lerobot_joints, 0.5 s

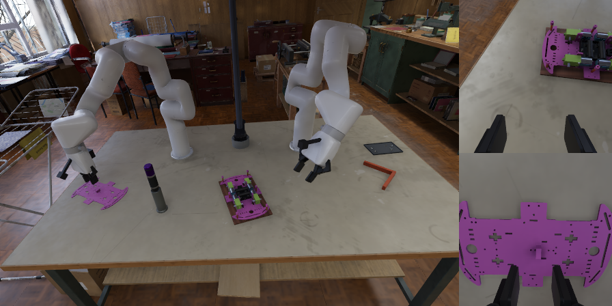R joints -18 10 -31 131 7 41 -31, 357 -673 95, 0 0 -100, -40 -92 0, 34. L joints 56 -16 -52 146 43 32 -99, 486 229 171, 27 -56 -78, -91 -41 -2, 60. Camera 1165 10 724, -83 -6 -55, -2 100 -8
{"right_j1.pos": -18.3, "right_j2.pos": 9.7, "right_j3.pos": -30.9, "right_j4.pos": 130.8, "right_j5.pos": 7.4, "right_j6.pos": 41.3, "right_j7.pos": -30.8, "right_grip.pos": 38, "left_j1.pos": 55.8, "left_j2.pos": -16.1, "left_j3.pos": -52.4, "left_j4.pos": 146.2, "left_j5.pos": 42.7, "left_j6.pos": 31.7, "left_j7.pos": -98.5, "left_grip.pos": 67}

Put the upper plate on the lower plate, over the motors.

{"right_j1.pos": -18.8, "right_j2.pos": 10.4, "right_j3.pos": -30.8, "right_j4.pos": 130.7, "right_j5.pos": 8.2, "right_j6.pos": 40.4, "right_j7.pos": -31.7, "right_grip.pos": 38, "left_j1.pos": 55.8, "left_j2.pos": -16.0, "left_j3.pos": -52.4, "left_j4.pos": 146.2, "left_j5.pos": 42.7, "left_j6.pos": 31.7, "left_j7.pos": -98.6, "left_grip.pos": 67}
